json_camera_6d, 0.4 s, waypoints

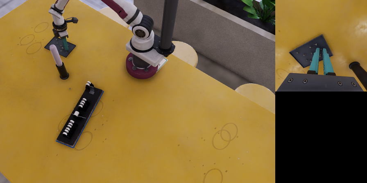R -394 -246 1423, -5 54 84, 48 75 -46, 11. Camera 1875, 0 -52 -85
{"arm": {"position": [-0.394, -0.246, 1.423], "rotation": [0.875, -0.382, 0.298, 0.482, 0.748, -0.456], "gripper": 0.011}}

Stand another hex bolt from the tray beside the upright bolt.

{"arm": {"position": [-0.392, -0.243, 1.431], "rotation": [0.878, -0.381, 0.288, 0.476, 0.749, -0.461], "gripper": 0.011}}
